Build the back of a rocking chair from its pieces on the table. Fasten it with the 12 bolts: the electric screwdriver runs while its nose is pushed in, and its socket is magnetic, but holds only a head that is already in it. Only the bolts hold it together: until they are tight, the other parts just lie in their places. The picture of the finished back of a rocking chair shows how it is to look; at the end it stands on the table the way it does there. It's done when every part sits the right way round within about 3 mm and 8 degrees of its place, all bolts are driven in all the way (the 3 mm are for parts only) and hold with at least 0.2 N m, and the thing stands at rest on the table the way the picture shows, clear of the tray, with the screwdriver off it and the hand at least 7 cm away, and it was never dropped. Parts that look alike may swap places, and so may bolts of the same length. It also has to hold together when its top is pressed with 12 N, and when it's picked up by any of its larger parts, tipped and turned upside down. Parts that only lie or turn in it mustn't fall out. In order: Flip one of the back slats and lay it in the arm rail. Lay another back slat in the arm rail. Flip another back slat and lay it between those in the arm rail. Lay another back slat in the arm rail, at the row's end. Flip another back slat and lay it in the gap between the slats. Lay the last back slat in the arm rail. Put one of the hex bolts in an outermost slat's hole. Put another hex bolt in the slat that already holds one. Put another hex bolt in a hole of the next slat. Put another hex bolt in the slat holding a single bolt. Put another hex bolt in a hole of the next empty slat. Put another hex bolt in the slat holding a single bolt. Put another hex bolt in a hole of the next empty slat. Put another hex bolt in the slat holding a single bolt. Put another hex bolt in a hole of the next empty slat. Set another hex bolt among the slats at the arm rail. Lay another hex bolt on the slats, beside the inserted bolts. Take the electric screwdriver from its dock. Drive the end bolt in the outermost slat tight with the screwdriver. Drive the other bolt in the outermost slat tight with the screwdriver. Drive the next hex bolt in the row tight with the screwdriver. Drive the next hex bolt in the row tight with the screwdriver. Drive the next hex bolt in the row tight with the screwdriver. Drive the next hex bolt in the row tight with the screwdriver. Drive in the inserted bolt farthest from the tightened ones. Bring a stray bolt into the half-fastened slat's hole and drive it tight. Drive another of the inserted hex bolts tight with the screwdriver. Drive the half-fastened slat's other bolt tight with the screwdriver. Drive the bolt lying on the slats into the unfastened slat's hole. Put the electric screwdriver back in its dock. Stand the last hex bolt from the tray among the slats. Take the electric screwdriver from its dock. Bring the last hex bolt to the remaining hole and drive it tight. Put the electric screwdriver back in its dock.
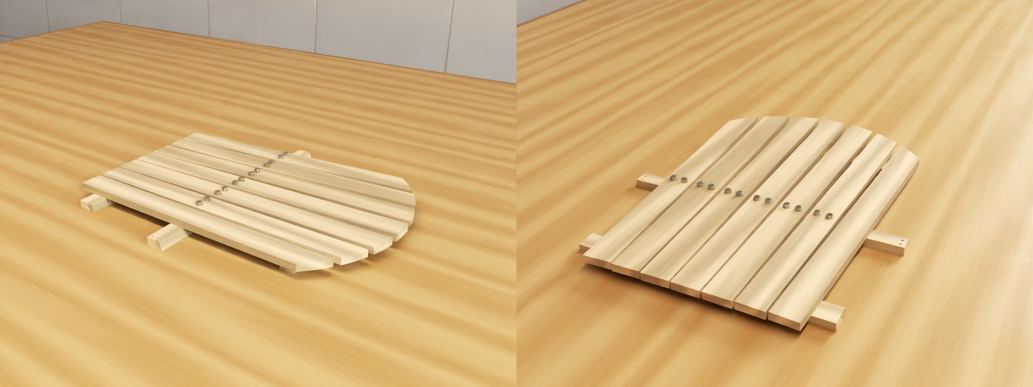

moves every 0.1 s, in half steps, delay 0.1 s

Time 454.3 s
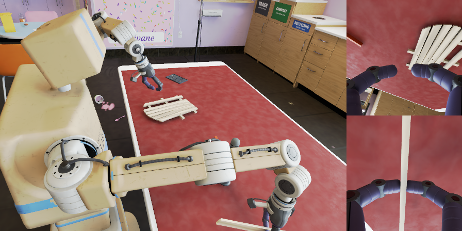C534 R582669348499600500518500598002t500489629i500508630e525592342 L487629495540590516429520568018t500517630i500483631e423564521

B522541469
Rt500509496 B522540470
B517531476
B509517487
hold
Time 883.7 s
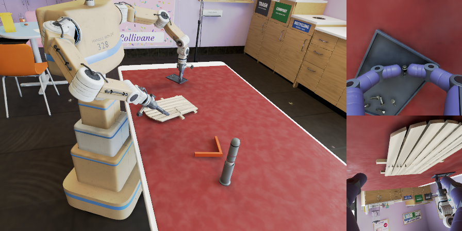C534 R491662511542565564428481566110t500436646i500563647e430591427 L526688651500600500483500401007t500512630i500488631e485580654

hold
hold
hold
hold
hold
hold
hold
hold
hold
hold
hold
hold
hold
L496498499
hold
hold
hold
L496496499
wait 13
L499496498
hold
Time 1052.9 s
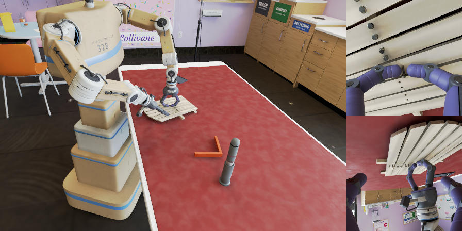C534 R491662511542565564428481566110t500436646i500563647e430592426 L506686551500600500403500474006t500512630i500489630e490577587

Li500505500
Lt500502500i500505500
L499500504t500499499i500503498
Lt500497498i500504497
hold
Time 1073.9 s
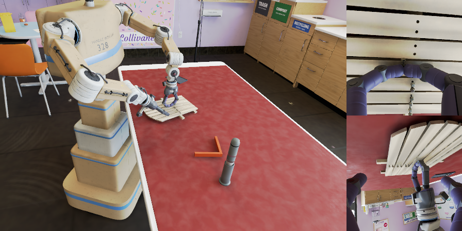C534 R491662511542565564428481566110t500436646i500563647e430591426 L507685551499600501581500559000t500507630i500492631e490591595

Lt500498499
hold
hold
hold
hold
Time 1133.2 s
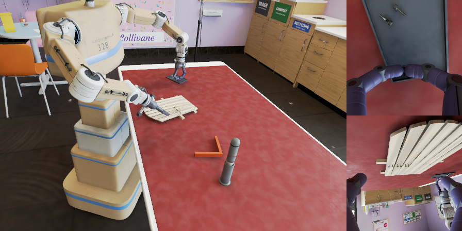C534 R491662511542565564428481566110t500436646i500563647e430591426 L523685649500600499579500561001t500509630i500491631e480582661

L493494478491480496500
L492492473489476495500
L493492469489472495500
L492492467487470495500
L492492467484470496500
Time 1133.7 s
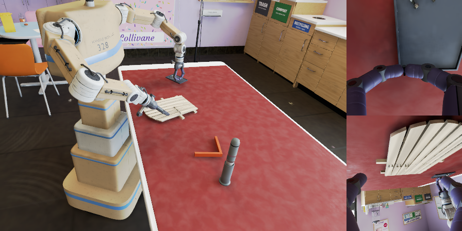C534 R491662511542565564428481566110t500436646i500563647e430591426 L523684643505600492565503576001t500509630i500491631e477583664

L493492469486472497500
L494492467486472497500e491496510
L492490465484472496500
L492490467484472498500
L494494467484472500500
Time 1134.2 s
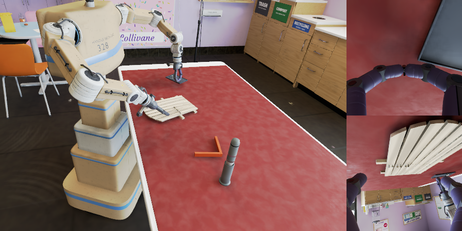C534 R491662511542565564428481566110t500436646i500563647e430592426 L521682634512597481543512589001t500509630i500491631e473582668

L496494468484472500500
L494494467484474500500
L494494467484474500500
L494494467484472500500
L496492468483472502500
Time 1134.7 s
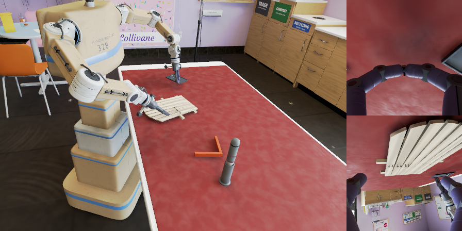C534 R491662511542565564428481566110t500436646i500563647e430591426 L521682625518594471519526595001t500509630i500491631e470584671

L493492469483474502500
L494494467481474501500
L494492467481474503500
L492492467481474503500
L492492467481474503500
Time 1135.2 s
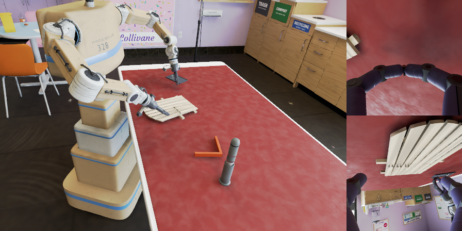C534 R491662511542565564428481566110t500436646i500563647e430591426 L520681618523590462497540592001t500509630i500491631e467585672

L492492467480474505500
L492494467480476505500
L492494465480476505500
L492494465480476505500
L492494467480476507500
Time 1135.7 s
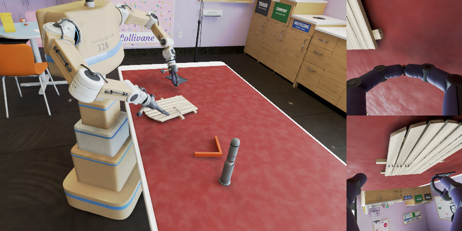C534 R491662511542565564428481566110t500436646i500563647e430591426 L518679608530583452473555579001t500509630i500491631e465588673

L492494467480478507500
L494492466478478507500
L494494467478478507500
L493494469479478509500
L494494467479478509500
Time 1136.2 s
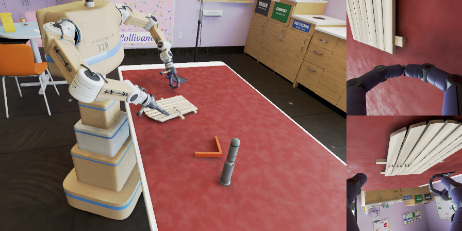C534 R491662511542565564428481566110t500436646i500563647e430591426 L517679599535575444453566559001t500509630i500491631e464591673

L494494467477478509500
L491494469477480511500
L493494469477482511500
L494494467477480511500
L494494467477480511500
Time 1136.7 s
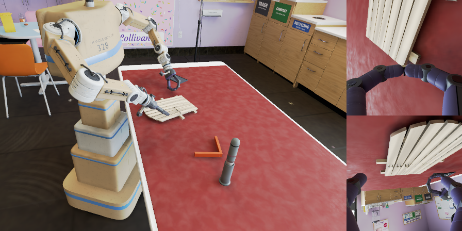C534 R491662511542565564428481566110t500436646i500563647e430591426 L516678591539566436438570534001t500509630i500491631e463595672

L494494467477482511500e503516488
L494494467477482511500
L494494467476482513500
L491496469476484513500
L492494467476484513500
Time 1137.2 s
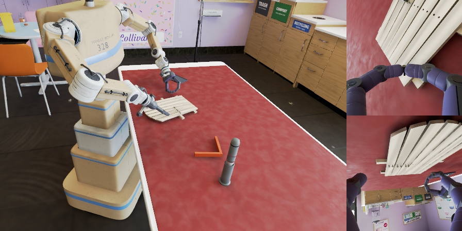C534 R491662511542565564428481566110t500436646i500563647e430591426 L515677582544557430426567508001t500509630i500491631e463600669

L494494466476484513500
L494494466476486514500
L494494466476486514500
L494492467474486514500
L492494467474486514500
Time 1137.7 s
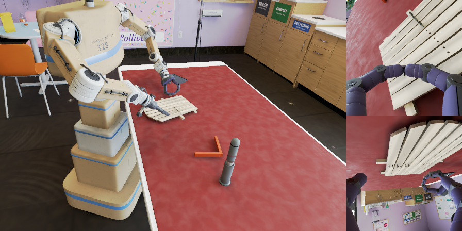C534 R491662511542565564428481566110t500436646i500563647e430591426 L514676573547546425418555483001t500509630i500491631e462607666

L494494467476488514500
L494494466476488514500
L494494467476488514500
L495494470474490514500
L495494470473490516500
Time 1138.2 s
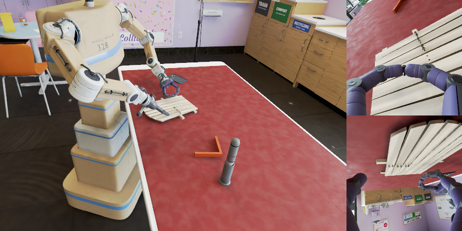C534 R491662511542565564428481566110t500436646i500563647e430591426 L513675565550536421415539465001t500509630i500491631e460615661

L494494467473492516500
L492494465473492516500
L492496467475492516500e495524470
L495496470475492516500i500507496
L495498472478494513500
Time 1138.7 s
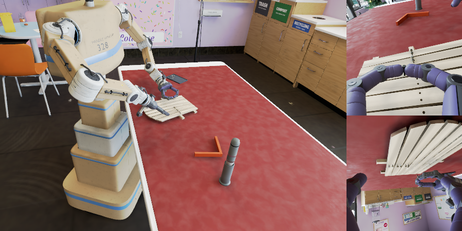C534 R491662511542565564428481566110t500436646i500563647e430591426 L512673555552523418414513450001t500509630i500491631e457622654

L494504476481496512500
L496510484487496509500
L498516493493498504500
L497522497
L498520500
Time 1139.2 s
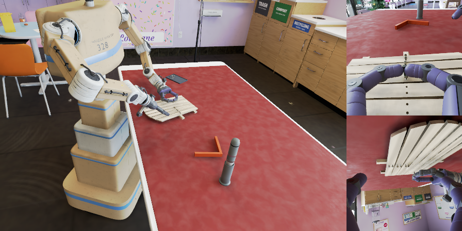C534 R491662511542565564428481566110t500436646i500563647e430591426 L511676550552517416415500447001t500509630i500491631e455627648

L500518502
L500514502
L498508501
hold
L498498500
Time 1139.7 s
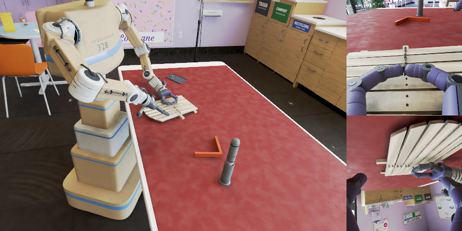C534 R491662511542565564428481566110t500436646i500563647e430591426 L511681551552517417415500447001t500509630i500491631e453629645

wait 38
Lt500495497
hold
hold
L496504499
L496508499
L496506499
hold
hold
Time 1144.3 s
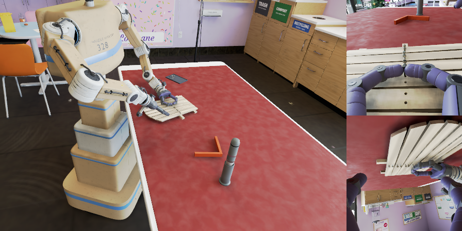C534 R491662511542565564428481566110t500436646i500563647e430591426 L511682550553517417415500447001t500509630i500491631e453630643

hold
hold
hold
hold
hold
hold
hold
hold
hold
hold
hold
hold
L498498500
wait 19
Li500507497
hold
hold
Li500507496
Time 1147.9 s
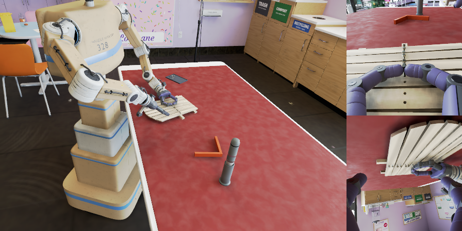C534 R491662511542565564428481566110t500436646i500563647e430591426 L511682550553517417415500447001t500509630i500491631e453630643

hold
hold
hold
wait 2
L498500500
L498502501
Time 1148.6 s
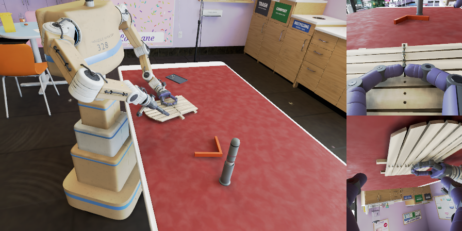C534 R491662511542565564428481566110t500436646i500563647e430591426 L511682550553517417415500447001t500509630i500491631e453630643

hold
Li500508495
Lt500497498
hold
hold
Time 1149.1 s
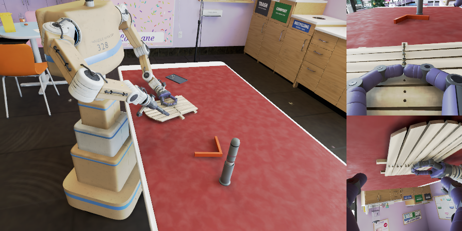C534 R491662511542565564428481566110t500436646i500563647e430591426 L511683550553517417415500447000t500507629i500492631e453630643

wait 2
Lt500498499i500505497
Lt500499500i500501500
Lt500502500i500498500
Lt500504500i500496500
hold
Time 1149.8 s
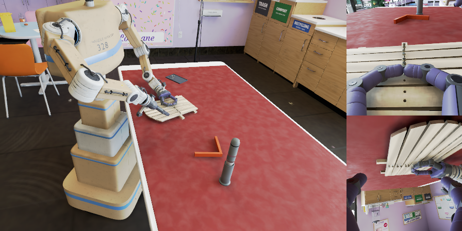C534 R491662511542565564428481566110t500436646i500563647e430591426 L511683550553517417415500447000t500508629i500492631e453630643

hold
Lt500501500
Lt500501500
Lt500502500i500498499
hold
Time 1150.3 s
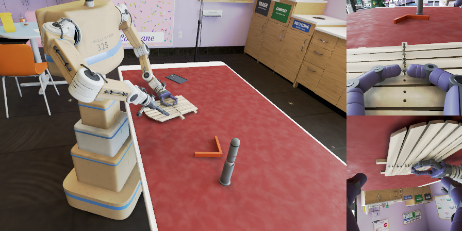C534 R491662511542565564428481566110t500436646i500563647e430591426 L511683550553517417415500447007t500512629i500488631e453630643

Lt500502501
hold
Lt500504500i500497500
Lt500503500
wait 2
L497494503
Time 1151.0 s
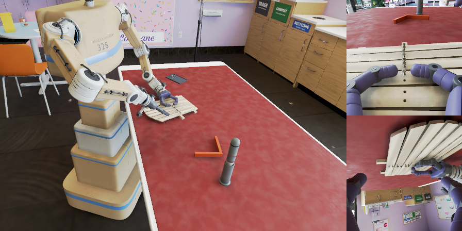C534 R491662511542565564428481566110t500436646i500563647e430591426 L511683550553517417415500447016t500517630i500484631e453630643

L490480514
L486472521
L490482514
L497492505
hold
